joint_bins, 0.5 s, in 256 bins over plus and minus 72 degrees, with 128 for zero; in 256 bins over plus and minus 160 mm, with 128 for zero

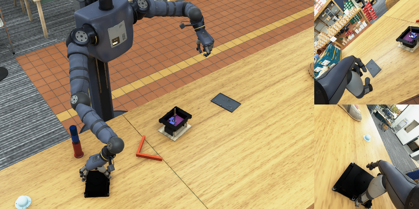R joints 52 39 -32 43 18 -109 121, 521 -581 51, 0 0 -100, -73 -68 0, 96, tips 15 -12 123, 24 106 124, 7 106 125, -10 40 66, -22 39 60. L joints 52 65 -37 123 66 -82 33, 497 271 263, 0 0 -100, -97 25 0, 8, tips 17 -30 106, 18 -64 108, 6 -43 74, -10 -40 66, -21 -39 60. Torso joints 680. Base. Camera 1391 -1172 1415, -48 56 -67, 76 64 -1

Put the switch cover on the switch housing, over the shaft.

128 128 128 127 128 129 128 255 128 128 128 128 128 128 128 128 128 128 128 128 128 128 128 128 128 128 128 128 128 128 21 128 128 128 128 128 128 128 128 128 128 128 128 128 128 128 128 128 128 128
